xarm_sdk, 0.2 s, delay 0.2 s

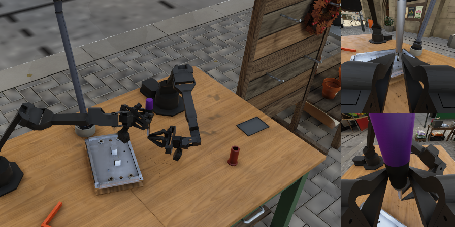R 354 116 1050, -12 92 -37, 99 13 1, 31. L 362 122 920, -74 -67 -9, -67 74 0, 12. Camera 1455 -764 2194, -58 52 -63, 63 77 7
right.set_servo_cartesian([353.6, 116.5, 1050.4, 178.6, -68.6, 98.8])
right.set_gripper_position(397)
left.set_servo_cartesian([362.1, 122.5, 920.5, -179.8, -85.0, -138.1])
left.set_gripper_position(150)

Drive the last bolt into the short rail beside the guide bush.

right.set_servo_cartesian([333.8, 98.6, 1043.5, 178.4, -68.1, 99.1])
right.set_gripper_position(268)
left.set_servo_cartesian([367.7, 150.8, 920.8, -183.0, -82.1, -133.6])
